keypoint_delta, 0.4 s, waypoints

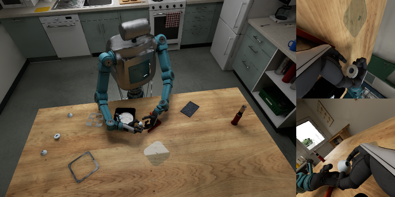R -74 1045 684, 84 17 52, 53 -1 -85, 22, tips 16 21 107, 17 71 107, 7 45 63. L -60 1049 694, -82 -32 -48, 6 -87 48, 38, tips 15 -10 125, 15 -83 126, 6 -44 75. Base. Camera 1902, -2 75 67, 100 3 0

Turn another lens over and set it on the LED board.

R500500500508500488492500513t501509497i501492498m500500500 L487494491499505499499497503t500500500i500500500m500500500 B500500500
